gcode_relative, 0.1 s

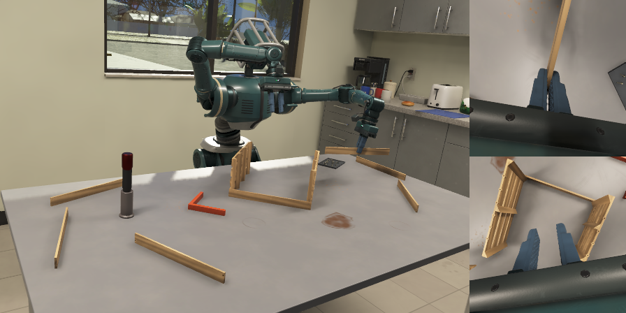R 487 -181 331, 36 -10 -93, -25 -97 0, 26. L 539 269 147, -7 -19 -98, -93 36 0, 4. Base. Camera 1717 -1201 589, -79 54 -28, 54 83 8

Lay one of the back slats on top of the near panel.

T2 G91 G1 X-0.6 Y-11.8 Z17.6 A0.0 B0.0 C0.0 S0.0
